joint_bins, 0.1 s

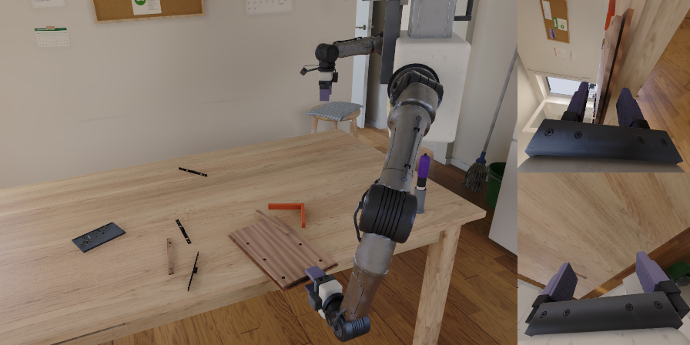R joints 147 88 -147 134 91 -89 45, 329 -400 309, 0 0 -100, 0 -100 0, 94. L joints 27 69 -107 78 45 78 -87, 268 425 11, 62 -78 0, 0 0 -100, 46. Torso joints 542. Base. Camera 160 1301 763, 25 -87 -43, -97 -25 -4

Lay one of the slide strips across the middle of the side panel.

128 128 128 128 128 128 128 255 127 135 128 132 126 131 129 126 128 128 128 128
